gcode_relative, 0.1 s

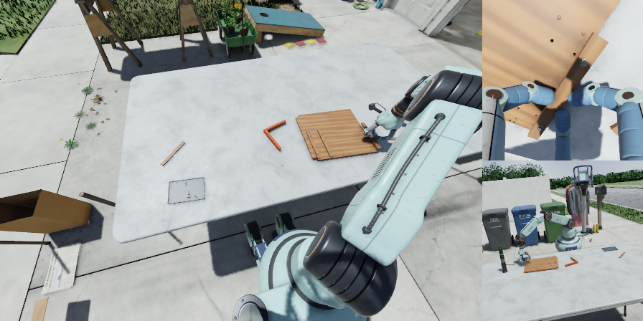R 345 -526 25, 0 2 -100, -9 -100 -2, 17, tips 0 -18 132, 13 8 132, -14 9 131. Base. Head -14 62. Camera 41 194 650, 46 -11 -88, -24 -97 0

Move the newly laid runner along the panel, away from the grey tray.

G91 G1 X0.3 Y3.5 Z-0.9 A0.0 B0.0 C0.0 S14.2
